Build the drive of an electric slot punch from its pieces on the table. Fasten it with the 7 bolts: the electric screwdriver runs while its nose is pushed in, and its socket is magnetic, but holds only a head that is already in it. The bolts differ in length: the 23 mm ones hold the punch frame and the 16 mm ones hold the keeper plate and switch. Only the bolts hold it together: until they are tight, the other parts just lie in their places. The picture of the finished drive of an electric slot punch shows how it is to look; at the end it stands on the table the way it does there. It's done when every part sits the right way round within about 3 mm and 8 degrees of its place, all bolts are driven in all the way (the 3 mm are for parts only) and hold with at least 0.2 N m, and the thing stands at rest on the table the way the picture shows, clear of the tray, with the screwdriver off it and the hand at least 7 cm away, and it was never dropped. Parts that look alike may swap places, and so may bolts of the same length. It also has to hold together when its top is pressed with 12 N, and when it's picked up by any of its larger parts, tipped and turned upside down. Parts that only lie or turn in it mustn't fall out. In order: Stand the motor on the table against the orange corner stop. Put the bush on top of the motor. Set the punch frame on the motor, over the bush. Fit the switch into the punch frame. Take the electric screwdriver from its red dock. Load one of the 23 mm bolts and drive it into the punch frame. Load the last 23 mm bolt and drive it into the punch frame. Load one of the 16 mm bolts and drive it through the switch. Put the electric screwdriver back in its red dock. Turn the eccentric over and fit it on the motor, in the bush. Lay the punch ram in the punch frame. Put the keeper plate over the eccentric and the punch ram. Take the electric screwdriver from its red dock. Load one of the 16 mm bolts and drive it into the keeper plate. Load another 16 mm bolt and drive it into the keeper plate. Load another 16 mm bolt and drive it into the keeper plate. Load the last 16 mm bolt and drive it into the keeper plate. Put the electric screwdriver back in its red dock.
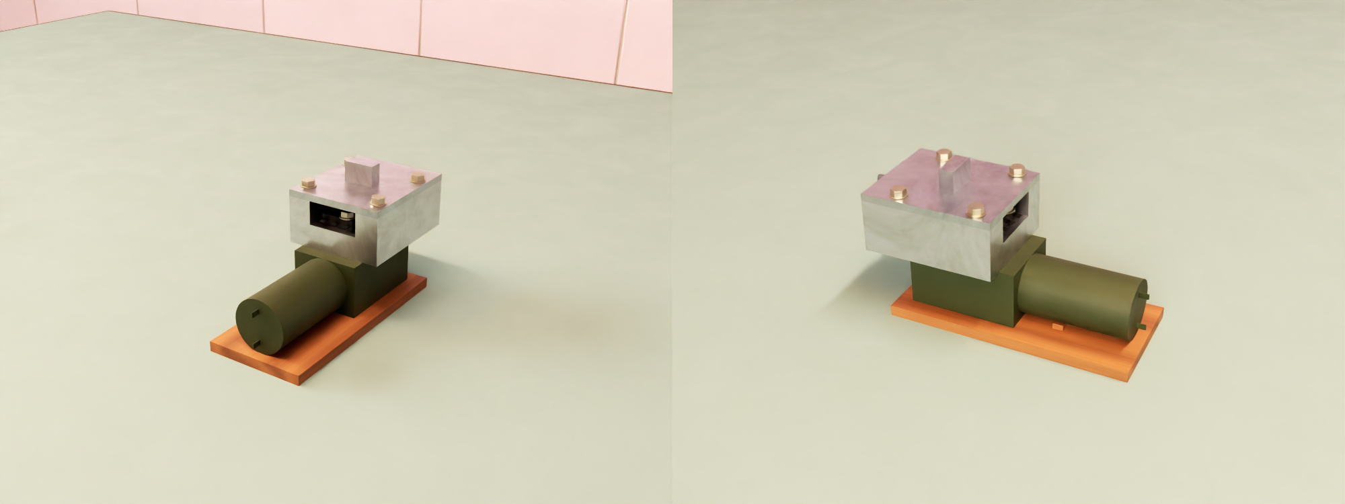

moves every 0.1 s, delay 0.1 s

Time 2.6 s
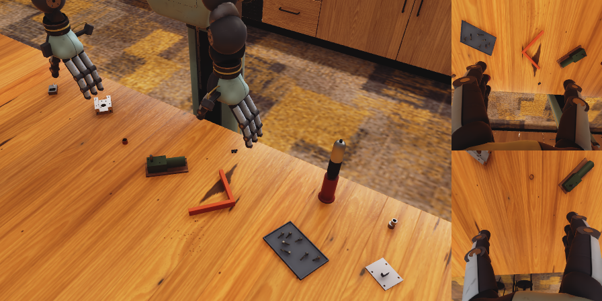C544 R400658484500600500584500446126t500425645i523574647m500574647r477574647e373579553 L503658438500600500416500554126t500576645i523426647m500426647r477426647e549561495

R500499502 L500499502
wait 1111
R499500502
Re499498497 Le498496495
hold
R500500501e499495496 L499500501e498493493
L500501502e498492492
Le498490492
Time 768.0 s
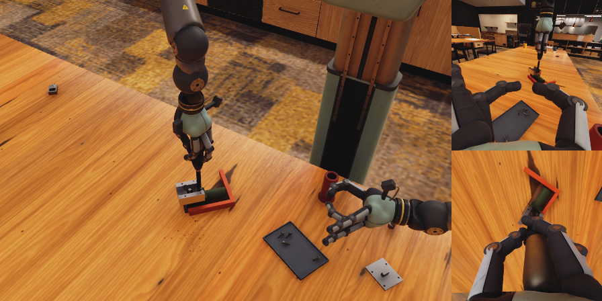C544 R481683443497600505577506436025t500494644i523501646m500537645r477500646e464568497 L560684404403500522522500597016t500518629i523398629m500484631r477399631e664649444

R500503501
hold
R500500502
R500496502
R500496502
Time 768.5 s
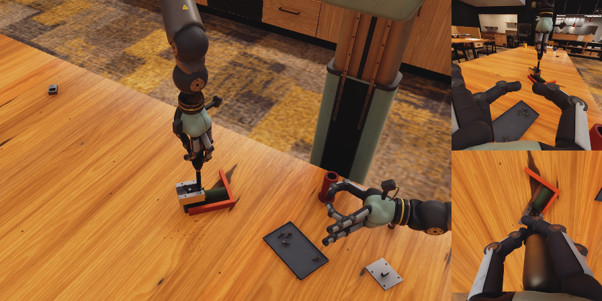C544 R481683443497600505577506436025t500494644i523501646m500537645r477500646e464567497 L560684403403500522522500597016t500518629i523398629m500484631r477399631e664649444

hold
R501498501
hold
hold
hold
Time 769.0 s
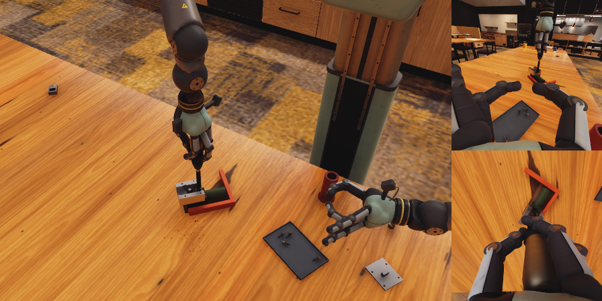C544 R481683443497600505577506436026t500494644i523501646m500537645r477500646e464567497 L560684403403500522522500597016t500518629i523398629m500484631r477399631e664649445

hold
hold
hold
hold
hold
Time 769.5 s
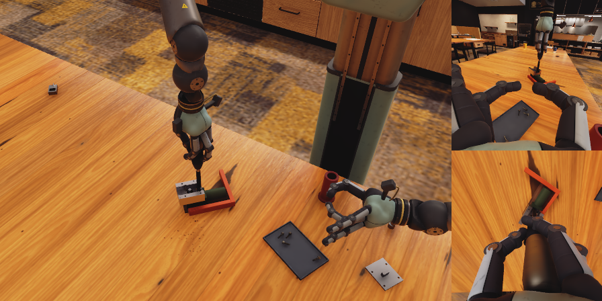C544 R481683443497600505577506436026t500494644i523501646m500537645r477500646e464567497 L560684403403500522522500597016t500518629i523398629m500484631r477399631e664649445

hold
hold
hold
hold
hold
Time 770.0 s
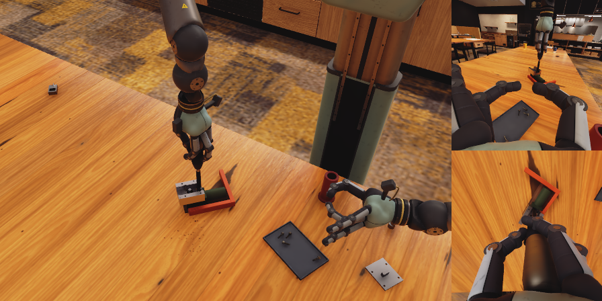C544 R481683443497600505577506436026t500494644i523501646m500537645r477500646e464567497 L560684403403500522522500597016t500518629i523398629m500484631r477399631e664649445

hold
hold
hold
hold
hold
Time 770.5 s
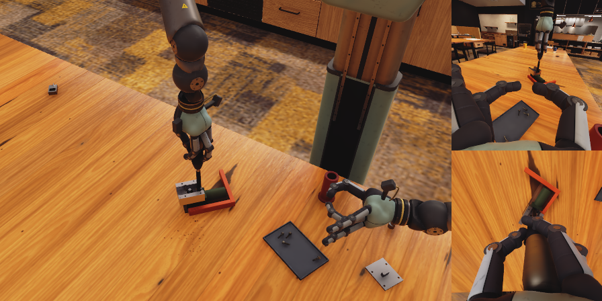C544 R481683443497600505577506436026t500494644i523501646m500537645r477500646e464567497 L560684403403500522522500597016t500518629i523398629m500484631r477399631e664649445

hold
hold
hold
hold
hold
